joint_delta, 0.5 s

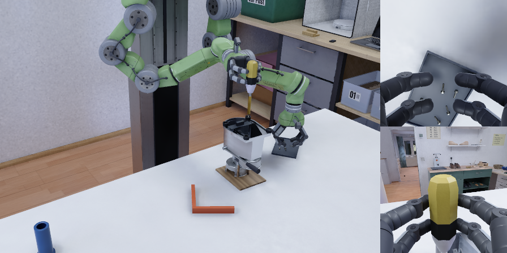R joints -55 -40 76 84 -50 -88 173, 500 -11 1117, 97 -25 -7, -25 -97 1, 26, tips 18 -21 146, 18 21 145, -18 21 146, -18 -21 146. L joints 0 -11 74 34 41 -120 99, 524 193 800, 0 0 -100, -53 -85 0, 24, tips 18 20 131, 18 -20 130, -18 -20 130, -18 20 130. Torso joints 673. Base. Camera 1478 -949 1597, -73 51 -45, 57 82 1

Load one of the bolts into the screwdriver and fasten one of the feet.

R499505496501502498497485t500532483i501454471m501454471r501545472 L500500504498504493504500t500499500i500500500m500501500r500499500 T496 B500500500
